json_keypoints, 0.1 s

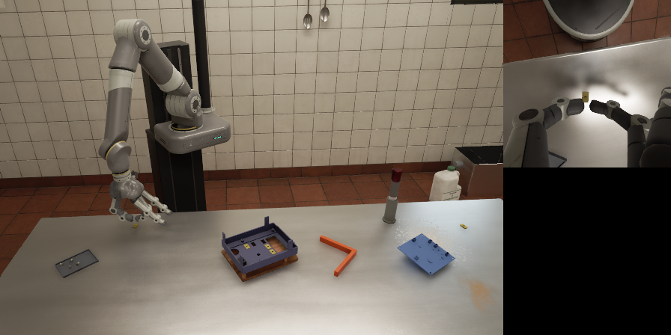R 328 -348 29, 6 6 -100, 66 74 9, 7, tips 0 -17 158, 30 124 157, 0 14 160, -30 123 159. Base. Camera 1587 -640 883, -75 47 -47, 54 84 -2
{"arm": {"points": [320.8, -355.6, 149.0, 318.9, -357.9, 28.3, 336.9, -337.6, 30.7], "thumb": [0.0, -16.6, 157.9], "index": [30.3, 124.4, 157.3], "middle": [0.0, 14.0, 159.9], "ring": [-30.3, 122.9, 158.6]}, "base": [0.0, 0.0, 0.000]}

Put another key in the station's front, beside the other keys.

{"arm": {"points": [320.8, -355.8, 145.4, 318.6, -358.1, 24.6, 337.9, -338.5, 27.1], "thumb": [0.0, -16.3, 158.1], "index": [30.3, 124.9, 157.2], "middle": [0.0, 14.3, 160.1], "ring": [-30.3, 125.7, 155.9]}}
